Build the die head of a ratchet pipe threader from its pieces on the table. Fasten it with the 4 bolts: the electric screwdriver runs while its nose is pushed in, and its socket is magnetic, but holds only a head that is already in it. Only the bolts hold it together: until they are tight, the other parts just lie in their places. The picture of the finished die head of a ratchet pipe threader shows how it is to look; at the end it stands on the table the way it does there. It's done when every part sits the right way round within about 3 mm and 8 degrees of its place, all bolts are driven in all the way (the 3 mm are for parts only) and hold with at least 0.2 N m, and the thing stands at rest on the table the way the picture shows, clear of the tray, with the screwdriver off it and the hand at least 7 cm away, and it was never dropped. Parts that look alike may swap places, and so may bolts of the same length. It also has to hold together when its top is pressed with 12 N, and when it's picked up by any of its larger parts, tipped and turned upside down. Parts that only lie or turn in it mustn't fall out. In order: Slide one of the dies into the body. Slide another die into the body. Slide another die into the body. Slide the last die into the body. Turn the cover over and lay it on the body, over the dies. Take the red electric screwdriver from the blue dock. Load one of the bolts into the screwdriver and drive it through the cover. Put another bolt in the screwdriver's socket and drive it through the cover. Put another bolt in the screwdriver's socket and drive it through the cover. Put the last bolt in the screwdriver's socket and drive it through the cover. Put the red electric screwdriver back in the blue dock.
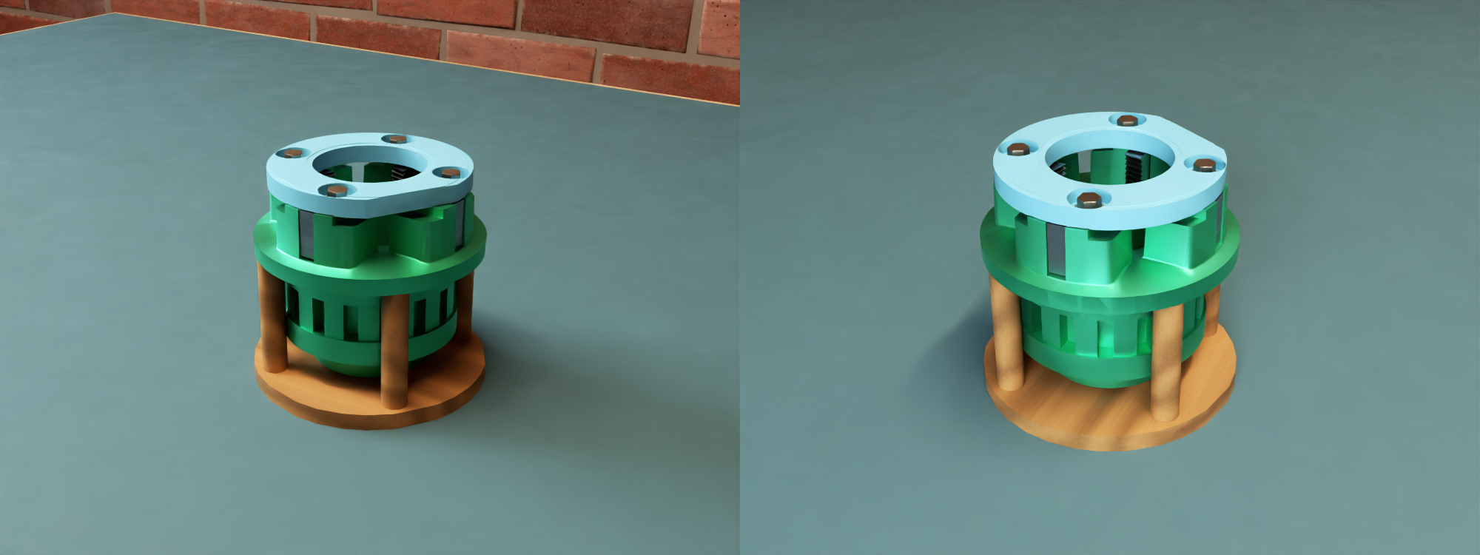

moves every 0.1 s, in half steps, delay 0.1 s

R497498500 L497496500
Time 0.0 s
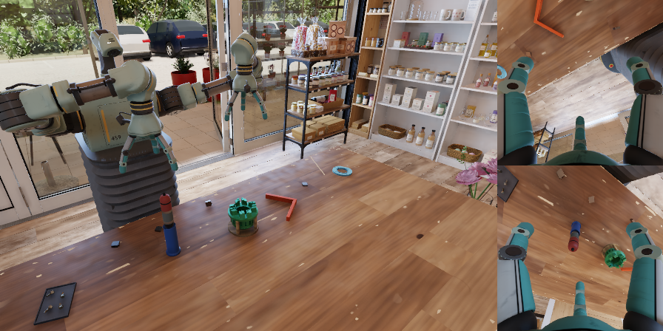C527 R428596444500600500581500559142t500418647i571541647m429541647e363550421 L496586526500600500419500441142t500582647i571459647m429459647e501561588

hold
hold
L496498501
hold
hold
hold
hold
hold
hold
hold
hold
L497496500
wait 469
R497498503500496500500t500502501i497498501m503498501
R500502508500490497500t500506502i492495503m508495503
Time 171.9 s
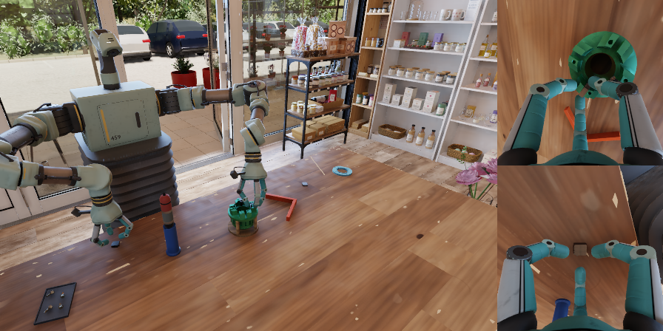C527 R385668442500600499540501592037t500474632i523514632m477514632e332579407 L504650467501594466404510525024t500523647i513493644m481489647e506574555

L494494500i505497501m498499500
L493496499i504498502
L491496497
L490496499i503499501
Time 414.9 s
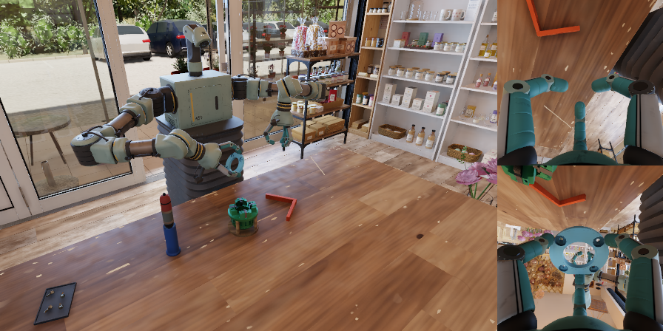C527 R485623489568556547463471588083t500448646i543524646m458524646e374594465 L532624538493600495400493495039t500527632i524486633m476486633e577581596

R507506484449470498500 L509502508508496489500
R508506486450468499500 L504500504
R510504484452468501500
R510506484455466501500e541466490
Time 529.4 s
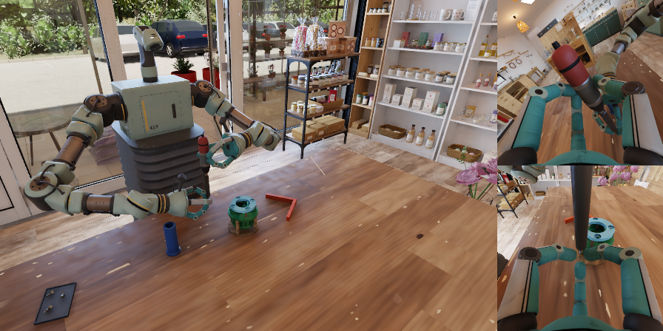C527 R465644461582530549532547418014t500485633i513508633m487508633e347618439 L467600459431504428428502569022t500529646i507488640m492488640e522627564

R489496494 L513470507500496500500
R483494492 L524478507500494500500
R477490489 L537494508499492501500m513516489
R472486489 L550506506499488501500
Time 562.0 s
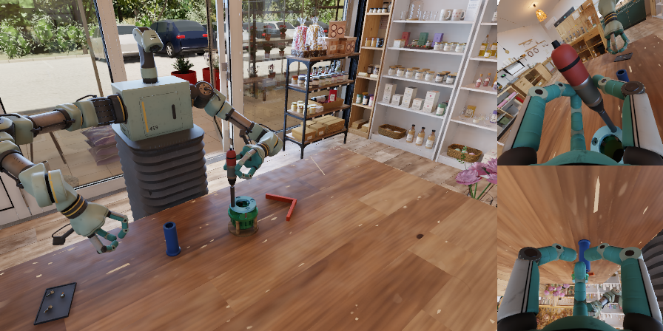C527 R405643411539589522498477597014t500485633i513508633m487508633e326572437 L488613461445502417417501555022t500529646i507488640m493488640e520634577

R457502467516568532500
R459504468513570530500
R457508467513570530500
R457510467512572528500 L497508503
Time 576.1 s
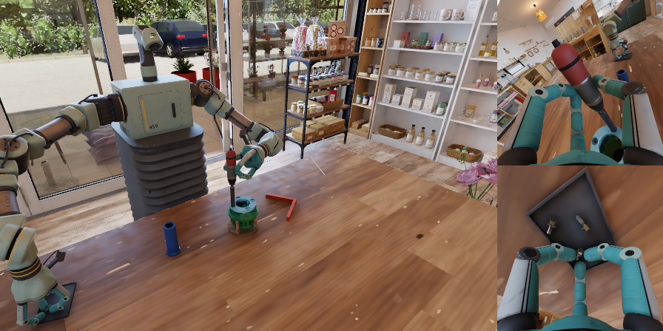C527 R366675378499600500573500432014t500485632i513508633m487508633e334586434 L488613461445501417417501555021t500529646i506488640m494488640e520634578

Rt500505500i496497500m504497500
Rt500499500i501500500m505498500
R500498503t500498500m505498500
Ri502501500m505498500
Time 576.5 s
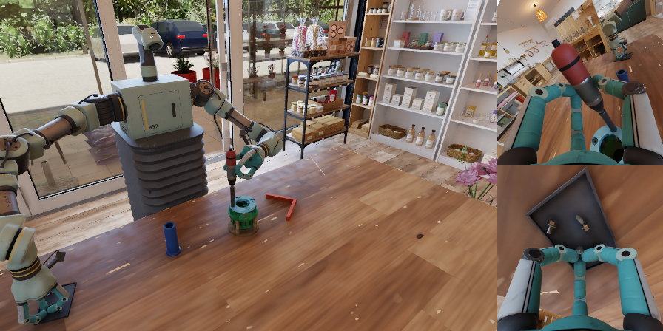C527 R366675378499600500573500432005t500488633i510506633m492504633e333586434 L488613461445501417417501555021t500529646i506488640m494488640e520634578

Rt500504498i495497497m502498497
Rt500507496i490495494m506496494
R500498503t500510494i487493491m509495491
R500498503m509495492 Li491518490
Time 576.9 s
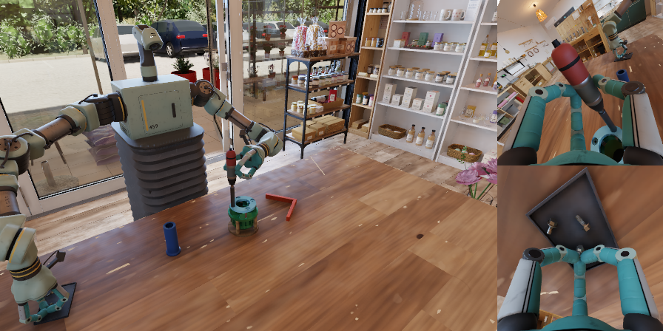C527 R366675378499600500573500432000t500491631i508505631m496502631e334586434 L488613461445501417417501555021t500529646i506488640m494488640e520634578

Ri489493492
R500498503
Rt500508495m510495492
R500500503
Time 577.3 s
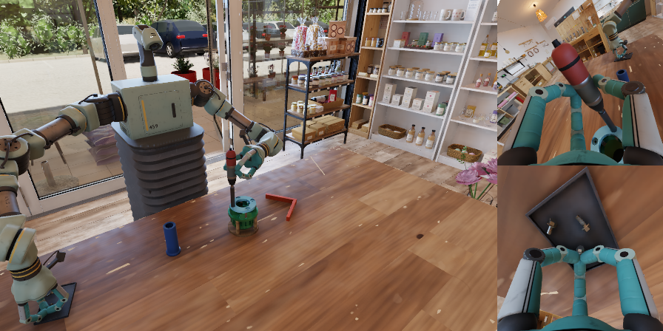C527 R366675378499600500573500432000t500491631i507505631m496502631e334586434 L488613461445501417417501555021t500529646i506488640m494488640e520634578

Lm504520492
hold
R500498503i489493491 L499502501
Li492518490
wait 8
Rt500507496
Lm503520492
Re492536506
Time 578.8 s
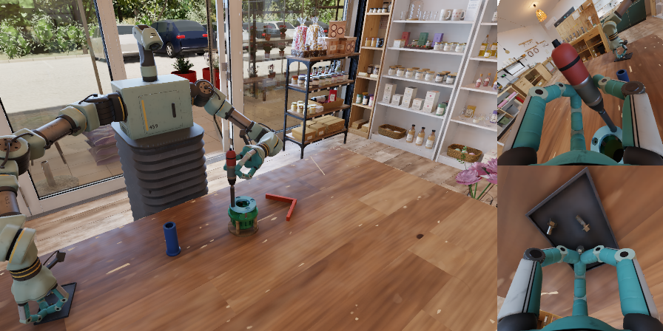C527 R366675378499600500573500432000t500491631i507505631m496502631e334586434 L488613461445501417417501555021t500530646i506488640m494488640e520634578

hold
Ri488492491m510494492 Li492518491
Li489514490m511515490
hold
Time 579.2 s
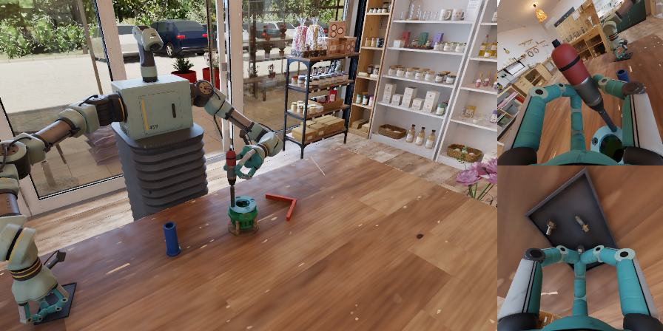C527 R366675378499600500573500432000t500492631i507505631m496502631e332590435 L488613461445501417417501555021t500529646i506488640m494488640e520634578

Rt500508495
Ri488492490 Lt500472487i489515490
hold
hold
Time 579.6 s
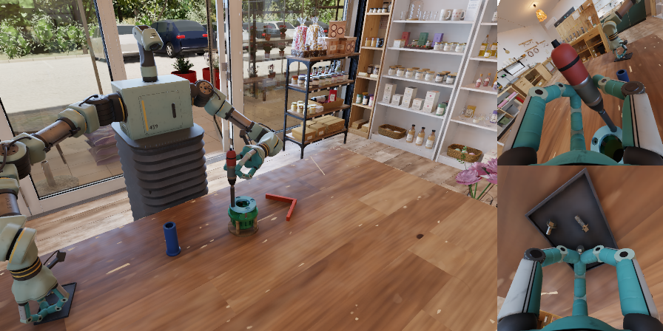C527 R366675378499600500573500432000t500492632i507505632m496502631e332590435 L488613461445501417417501555021t500529646i506488640m494488640e520634578

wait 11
Rt500507496
hold
hold
hold
hold
hold
hold
R500500503i488492489e513490496
Re517482494
Re518478493
Rt500506497i489493491m509495493e517482494
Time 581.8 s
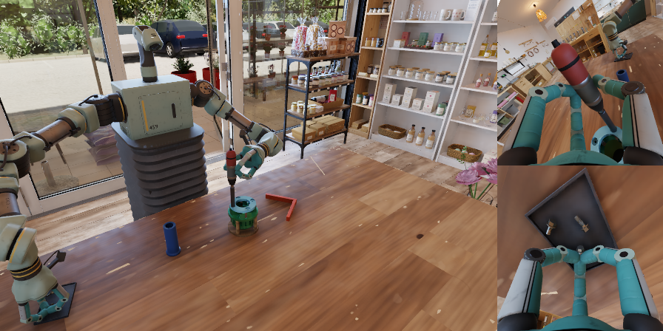C527 R366675378499600500573500432000t500492631i507505632m496502631e332588434 L488613461445501417417501555021t500529646i506488640m494488640e520634578

R499498501
R497494503t500505498i491494493m507496495
R499488501t500504498i492494493m506497495
R499478501
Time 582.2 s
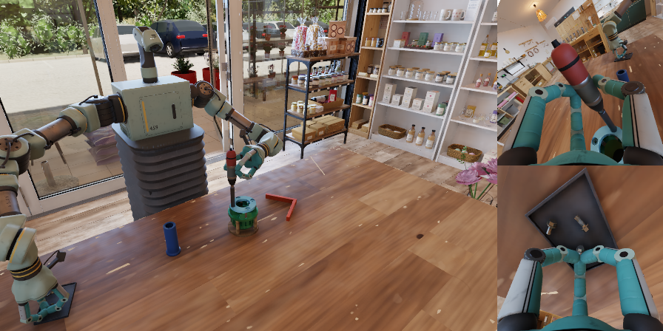C527 R366675378499600500573500432000t500491632i507505632m496502631e334586434 L488613461445501417417501555021t500529646i506488640m494488640e520634577

R501462501t500505497i491494492m507496494
R504448504t500506497i490493491m508496493
R511436511501502496500i489492491m509495493
R520428520504506493500t500507496i489492490m509495492
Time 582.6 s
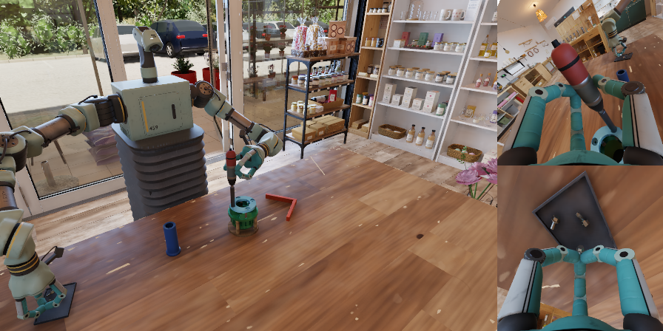C527 R366670378499600500573500432000t500491632i507505632m496502631e332583434 L488613461445501417417501555021t500529646i506488640m494488640e520634577

R536428535510510487500i488492489m510494492
R553432549512512481500t500508495i487491488m511494491
R564444560515516479500e487476504
R574452567518518476500
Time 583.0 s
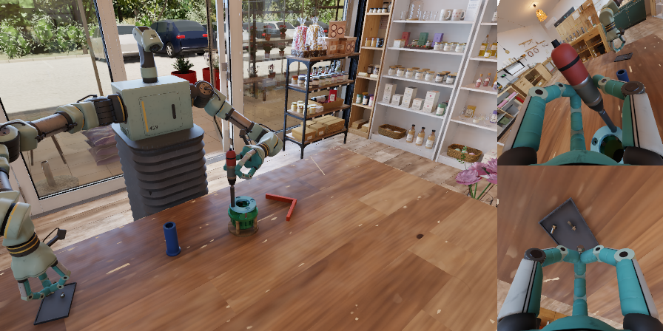C527 R372658383507600504570498428000t500492632i507505632m496502632e328577435 L488613461445501417417501555021t500529646i506488640m494488640e520634578

R582462571522520474500
R583472575522520474500
R573480566521518479500
R560484553518514481500e503502500
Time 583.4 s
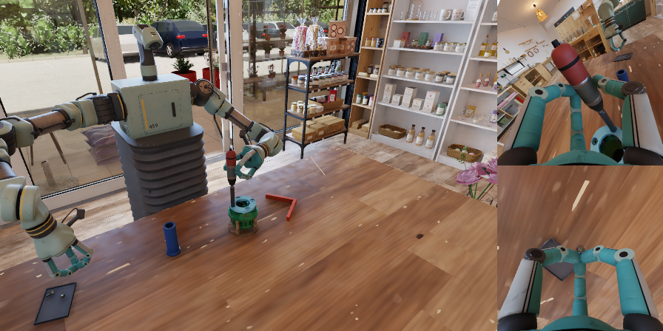C527 R387651395523596514560497420000t500492632i507505632m496502632e325575436 L488613461445501417417501555021t500529646i506488640m494488640e519634578

R549488542515512484500e513480496
R546486542514510486500e527448495 Le500504497
R557482550517512483500e540426494
R566484561521518479500e545432497
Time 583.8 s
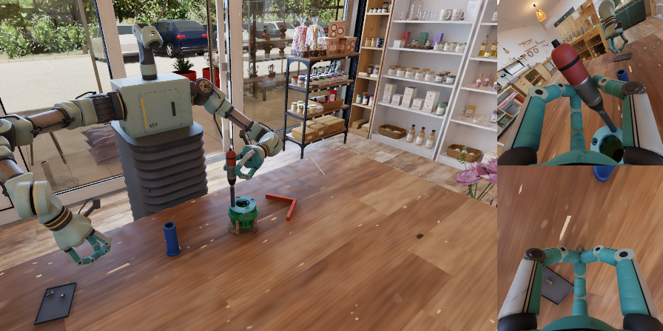C527 R397648404534591522553500415000t500492632i507505632m496502632e326571436 L488613461445502417417501555021t500529646i506488640m494488640e519633578

R577476570527520476500e542446497
R582478577529520476500e538468495 L500498503
R586476578531518477500 L499492501
R589478578531518477500t500506497i489492490m509495493 L499488501
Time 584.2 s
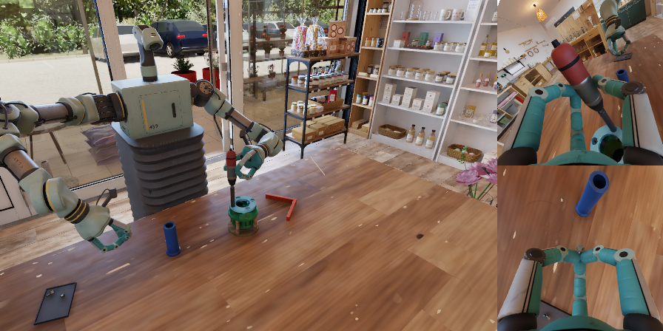C527 R411645416549582530544506410000t500492632i507505632m496502632e333560436 L488613461445501417417501555021t500529646i506488640m494488640e519634578

R590480577531516477500t500504499i492494493m505497496 L497480503
R592480578532516476500t500502500i494495495m503498498 L499468504
R590480577534514477500 L494454506
R587482579534514477500 L487452504500502500500
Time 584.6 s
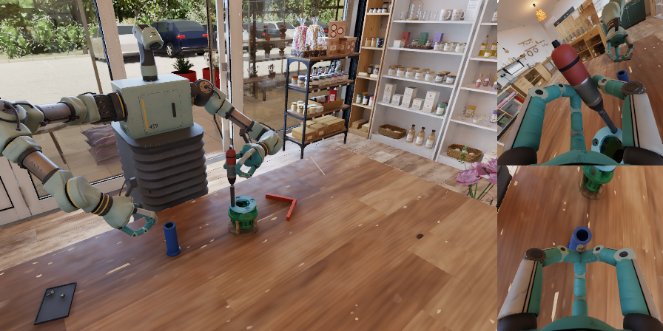C527 R428641430563567538536519409000t500491633i508505632m496502632e339561434 L488611461445502417417501555021t500529646i506488640m494488640e520632577

R587486577534512480500 L473448499500506500500
R586490575534512480500 L459448496500510500500
R582500571534510480500e542572488 L443450492500514500500
R576512568531510480500 L435452490501516499500
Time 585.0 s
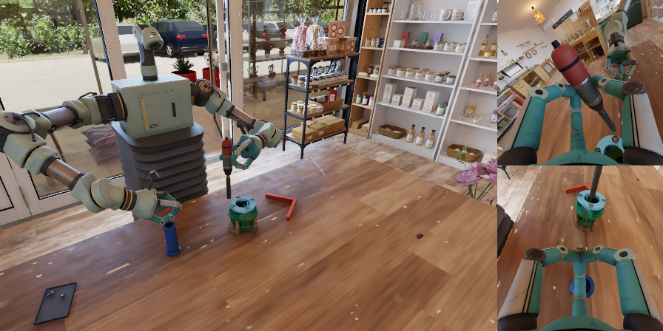C527 R445639444574550545532534411000t500491633i508505633m496502632e344570432 L484603461442502419419501558021t500529646i506488640m494488640e523628574

R567524563525508483500e551574494 L432458490503518500500
R562524554520506488500 L438460492503516500500
R550520543511502491500 L450476496500512500500
R539520532507502496500 L465492499500508500500
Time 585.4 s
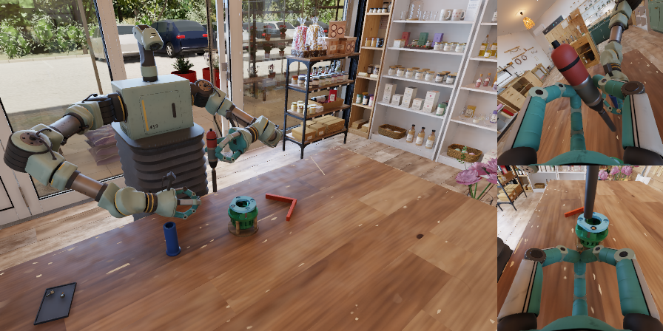C527 R458641456581533549532545417000t500491633i508505633m496502632e353581431 L472595459434503425425500566021t500529646i506488640m494488640e523623565

R527508521t500503499i495497497 L480500500500506500500
R519502512 L490502502m512515489
R510498507i494497496m504498497
Rt500503498
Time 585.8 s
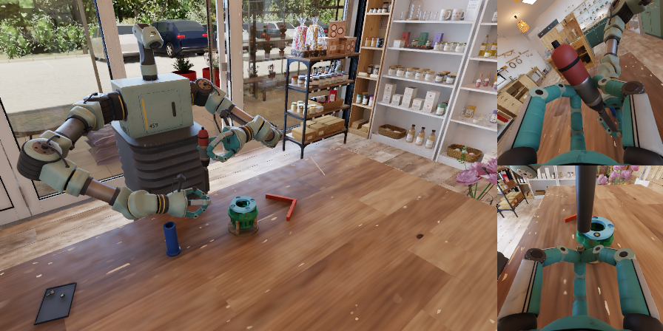C527 R465644460582530549532548418000t500491633i508505633m495502632e357587431 L467595459431503428428500569021t500529646i506488640m494488640e522623563

hold
hold
Rt500504497i494496496m505497496
Rt500505497i493496495
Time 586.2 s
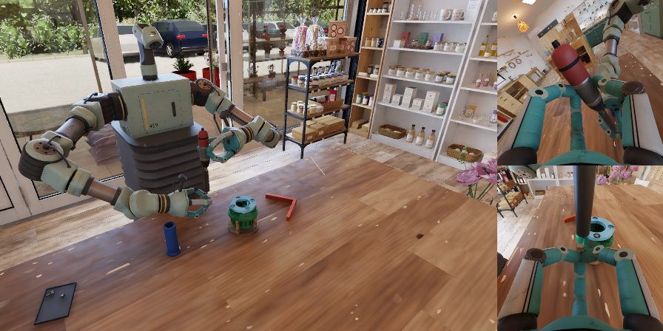C527 R465644460582530549532547418000t500492633i508505633m496502632e358587431 L467595459431503428428500569021t500529646i506488640m494488640e522624563

Rt500506496i493495494m506497495
Ri492495494m507496494
Rt500506496i491494494
Rt500507495i491494493m508495493
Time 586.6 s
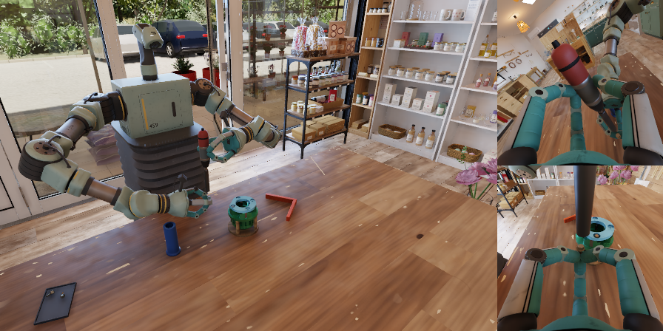C527 R465644460582530549532547418000t500492633i507505633m496502632e358587431 L467595459431503428428500569021t500529646i506488640m494488640e522624563

Ri490493492m509495493
Rt500508495
Rt500505497i493495495m506497496
Rt500504498i495496497m504498497
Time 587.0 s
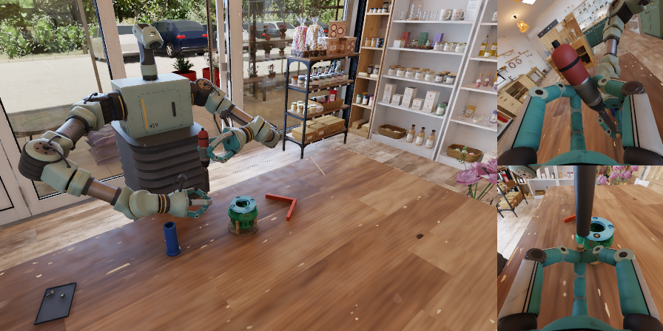C527 R465644460582530549532547418000t500492633i507505633m496502632e358587431 L467595459431503428428500569021t500529646i506488640m494488640e522624563

hold
Ri495496496
Rt500504497i494496495m505497496
Rt500505496m506497495
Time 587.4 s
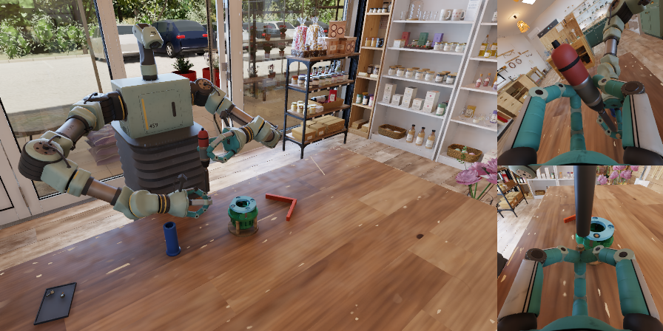C527 R465644460582530549532547418000t500492633i507505633m495503633e358587431 L467595459431503428428500569021t500529646i506488640m494488640e522624563

Rt500506496i492495494m507496495
Ri492494494m507496494
Rt500507495i491494493m508495493
Ri490493493m509495493
Rt500508494i490493492m509495492
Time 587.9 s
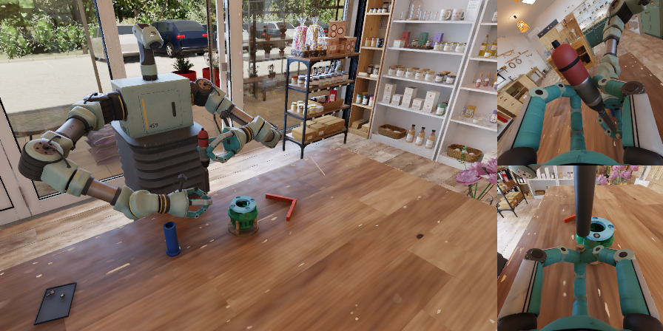C527 R465644460582530549532547418000t500492633i507505633m496503632e358587431 L467595459431503428428500569021t500529646i506488640m494488640e522624563

Ri489493491m510494492
Rt500509494i489492491m511494491
Rt500509493i488492490m511494490
Rt500510493m512493490
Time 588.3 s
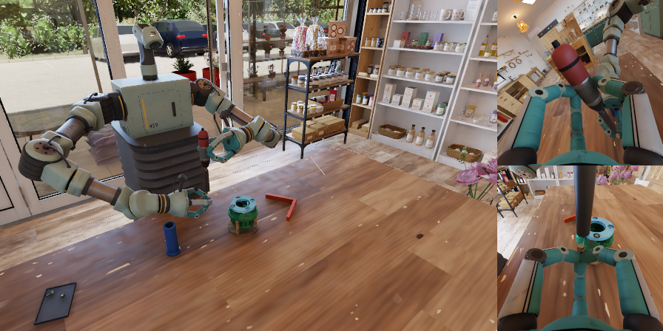C527 R465644460582530549532547418000t500492633i507505633m496502632e358587431 L467595459431503428428500569021t500529646i506488640m494488640e522624563

Rt500508494i490493492m509495492
Rt500505496i493495495m506497495
Rt500504497i495496496m504498496
hold
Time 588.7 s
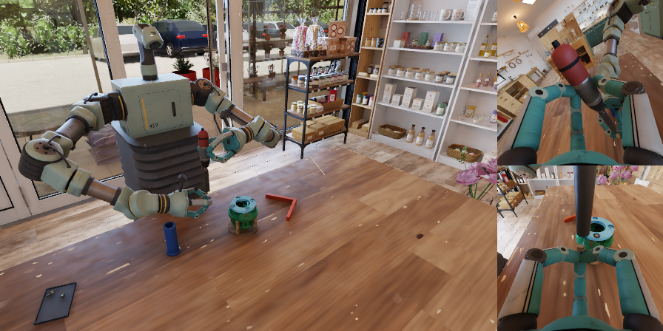C527 R465644460582530549532547418000t500492633i507505633m496502632e358587431 L467595459431503428428500569021t500529646i506488640m494488640e522624563

Ri494495496m505497496
Rt500505497m506497496
Rt500506496i493494495m507496495
Ri492494494
Rt500507495i491494493m508495494
Ri491493493m509495493
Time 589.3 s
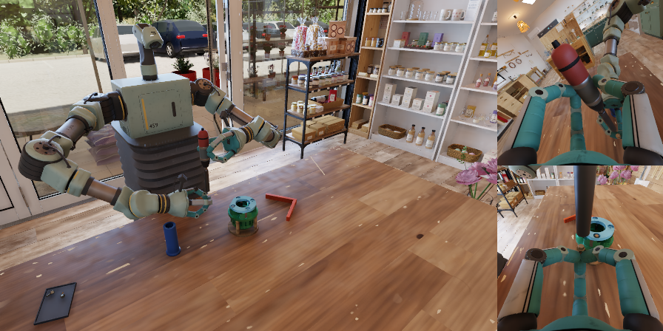C527 R465644460582530549532547418000t500492633i507505633m496502632e358587431 L467595459431503428428500569021t500529646i506488640m494488640e522624563

Rt500508494i490493492m509495492
Rm510495492
Rt500509494i489492491m511494491
Rt500509493i488492490m511494490
Rt500510493m512493490 Li490515491
Ri487491489m512493489
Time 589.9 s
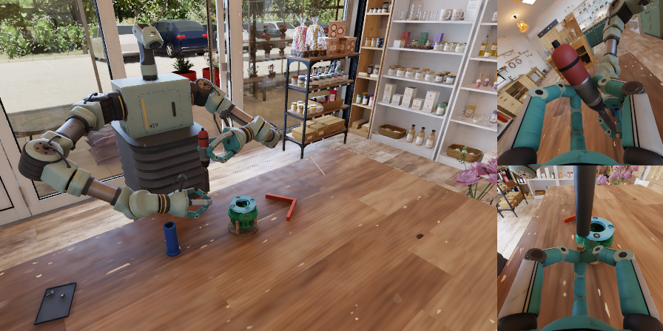C527 R465644460582530549532547418000t500492633i507505633m496502632e358587431 L467595459431503428428500569021t500529646i506488640m494488640e522624563

hold
hold
hold
hold
hold
hold
hold
hold
hold
hold
hold
hold
hold
hold
hold
hold
hold
Rt500510492
Ri488491489
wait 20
Li490516491
hold
hold
hold
hold
hold
hold
hold
hold
hold
hold
hold
hold
Li490516490
hold
Ri488490489
hold
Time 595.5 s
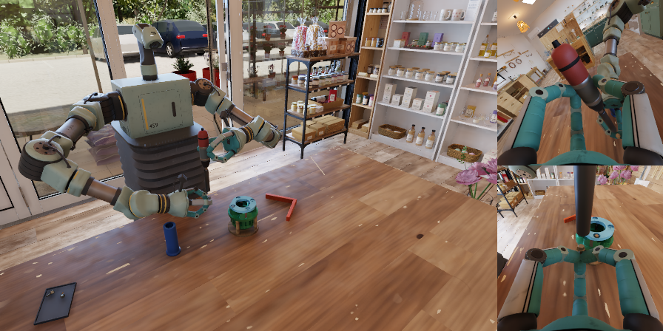C527 R465644460582530549532547418000t500492633i507505633m496502632e358587431 L467595459431503428428500569021t500529646i506488640m494488640e522624563

hold
Rt500508495i492492493m509495493
Rt500505497i495494496m505497496
Ri496495497m504498497
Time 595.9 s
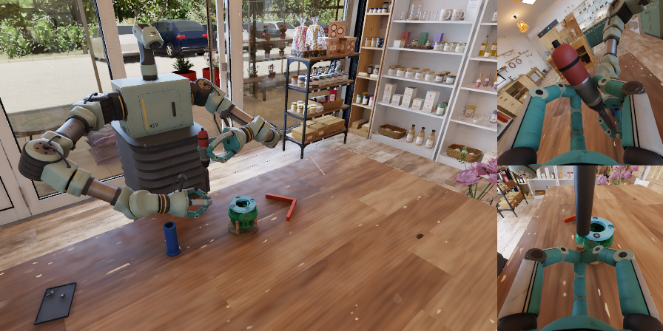C527 R465644460582530549532547418000t500492633i507505633m496502632e358587431 L467595459431503428428500569021t500529646i506488640m494488640e522624563

hold
Rt500506496i495494496m506497496
Ri494494495m506497495
Rt500507495i493494494m507496494
